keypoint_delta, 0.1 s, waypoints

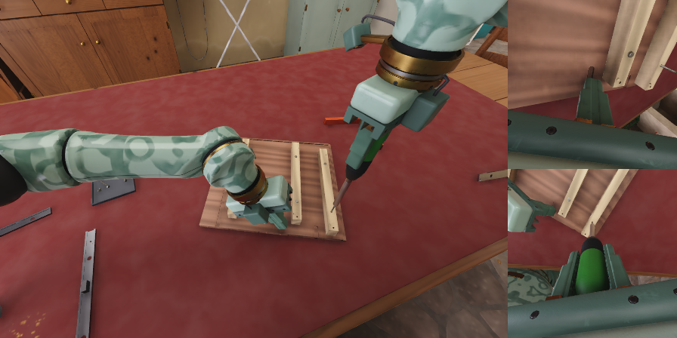R 164 237 228, 0 100 0, 79 0 61, 30. L 57 423 208, 49 87 -8, 85 -50 -15, 0. Base. Head -8 50. Camera 1206, 0 77 64, 100 0 0

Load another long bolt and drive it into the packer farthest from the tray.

R500499501508501504492501493 L501503499498501501498501501 B500500500 E501500
